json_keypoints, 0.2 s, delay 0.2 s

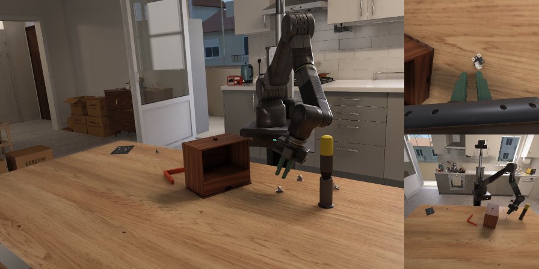R 557 177 73, 0 -37 -93, 11 92 -37, 14. Base. Camera 1688 466 503, -86 -45 -23, -45 89 -7
{"arm": {"points": [556.6, 221.6, 183.9, 555.1, 161.1, 78.9, 558.8, 192.9, 66.2]}, "base": [0.0, 0.0, 0.000]}

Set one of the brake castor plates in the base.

{"arm": {"points": [563.1, 202.2, 188.0, 562.5, 160.3, 74.3, 557.7, 193.6, 67.2]}}
